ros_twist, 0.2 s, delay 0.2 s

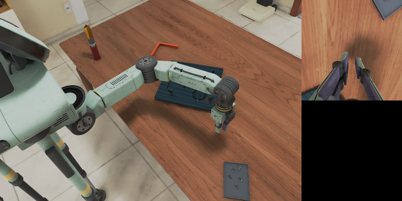R 702 -310 73, 1 0 -100, -100 -10 -1, 15. Base. Camera 178 -699 1014, 31 57 -76, 80 -58 -11

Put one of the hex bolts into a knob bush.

twist: {linear: {x: -0.088, y: -0.209, z: 0.002}, angular: {x: 0.00, y: 0.00, z: 0.00}}
gripper: {position: 0.015}
cmd_vel: {linear: {x: 0.000, y: 0.000}, angular: {z: 0.00}}
